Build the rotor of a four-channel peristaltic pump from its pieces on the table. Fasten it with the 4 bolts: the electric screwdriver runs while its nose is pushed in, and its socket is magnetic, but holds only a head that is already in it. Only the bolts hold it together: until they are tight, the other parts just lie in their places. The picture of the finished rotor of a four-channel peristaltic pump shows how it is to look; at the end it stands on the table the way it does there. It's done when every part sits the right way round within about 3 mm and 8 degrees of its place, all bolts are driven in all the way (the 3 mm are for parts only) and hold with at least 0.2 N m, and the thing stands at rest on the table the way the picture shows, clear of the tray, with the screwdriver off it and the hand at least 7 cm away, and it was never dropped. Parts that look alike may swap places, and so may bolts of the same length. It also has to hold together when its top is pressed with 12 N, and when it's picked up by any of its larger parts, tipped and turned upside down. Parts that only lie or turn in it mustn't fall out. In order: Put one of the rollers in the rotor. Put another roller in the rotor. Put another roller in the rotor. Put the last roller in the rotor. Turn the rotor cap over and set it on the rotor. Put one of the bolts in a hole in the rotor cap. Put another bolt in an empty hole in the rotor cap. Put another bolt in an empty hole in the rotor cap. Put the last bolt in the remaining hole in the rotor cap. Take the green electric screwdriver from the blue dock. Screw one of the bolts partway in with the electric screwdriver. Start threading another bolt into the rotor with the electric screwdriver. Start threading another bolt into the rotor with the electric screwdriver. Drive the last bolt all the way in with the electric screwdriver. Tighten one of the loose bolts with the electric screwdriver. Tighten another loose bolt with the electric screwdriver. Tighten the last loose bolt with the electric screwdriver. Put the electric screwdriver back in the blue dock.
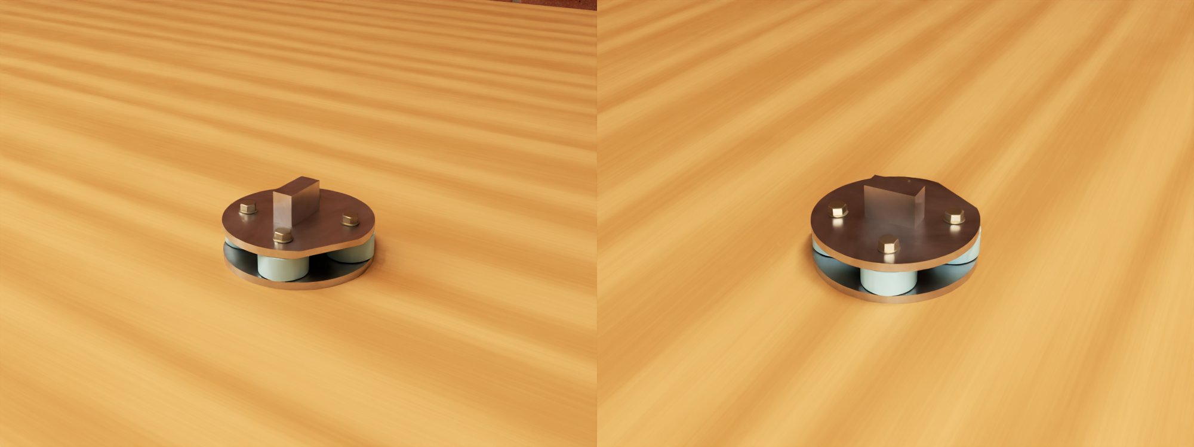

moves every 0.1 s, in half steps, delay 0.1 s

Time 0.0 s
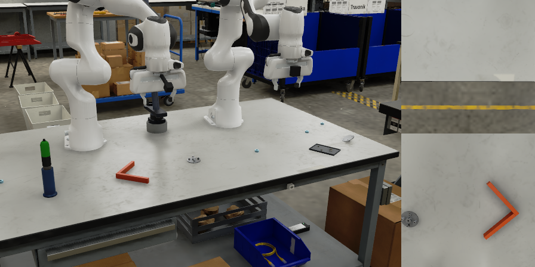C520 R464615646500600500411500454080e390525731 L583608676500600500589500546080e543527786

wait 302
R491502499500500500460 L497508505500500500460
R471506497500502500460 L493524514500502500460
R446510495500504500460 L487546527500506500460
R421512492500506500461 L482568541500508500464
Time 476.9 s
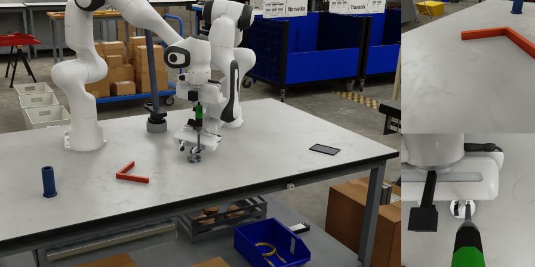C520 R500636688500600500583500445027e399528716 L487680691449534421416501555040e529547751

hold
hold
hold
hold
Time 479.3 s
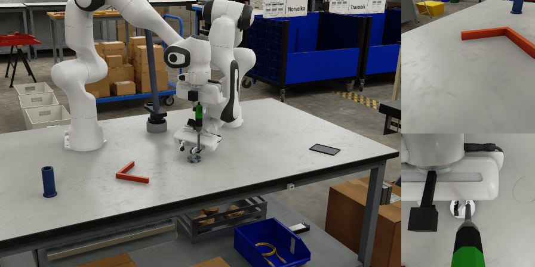C520 R500636688500600500583500445027e399528716 L487680691449534421416501555040e529547751

hold
hold
hold
hold
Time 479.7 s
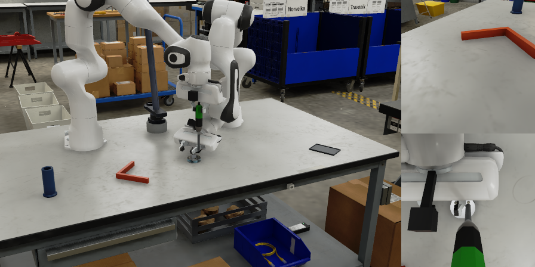C520 R500636688500600500583500445027e399528716 L487680691449534421416501555040e529547751

hold
hold
hold
hold
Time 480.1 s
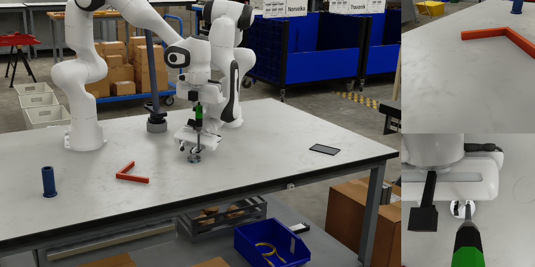C520 R500636688500600500583500445027e399528716 L487680691449534421416501555040e529547751

hold
hold
hold
hold
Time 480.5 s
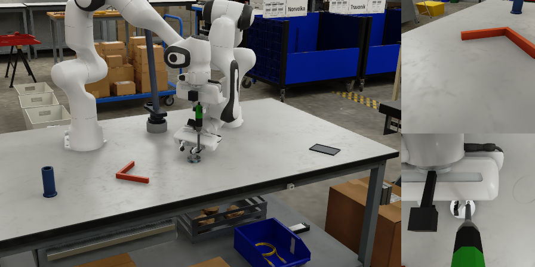C520 R500636688500600500583500445027e399528716 L487680691449534421416501555040e529547751

hold
hold
hold
hold
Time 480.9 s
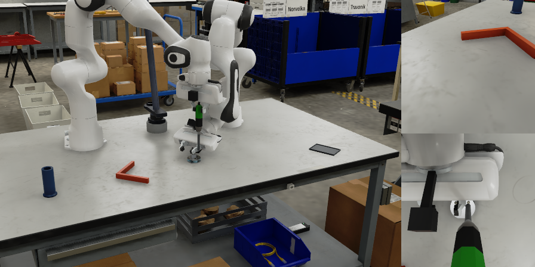C520 R500636688500600500583500445027e399528716 L487680691449534421416501555040e529547751

hold
hold
hold
hold
